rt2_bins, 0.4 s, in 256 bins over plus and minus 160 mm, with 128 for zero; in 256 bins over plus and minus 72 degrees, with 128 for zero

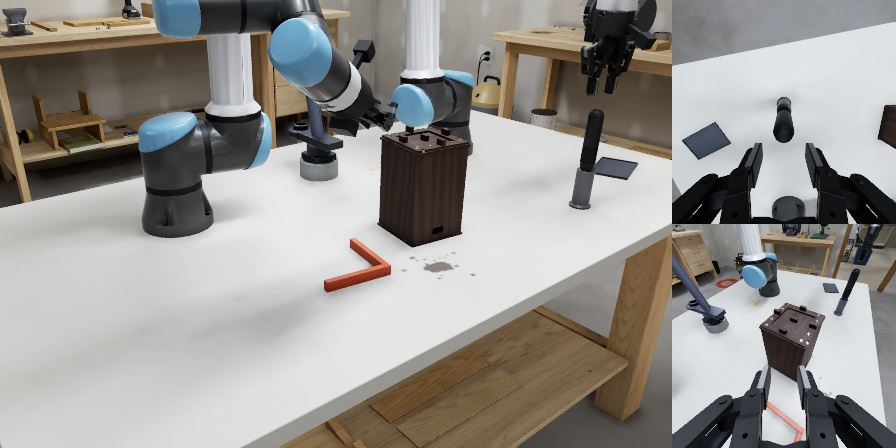R 454 -211 276, -35 77 -53, 91 41 0, 30. L 535 358 280, 0 0 -100, -17 -98 0, 48. Camera 1212 -871 544, -72 55 -42, 61 79 0

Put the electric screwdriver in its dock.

0 128 128 128 128 128 128 165 128 128 130 128 128 128 112
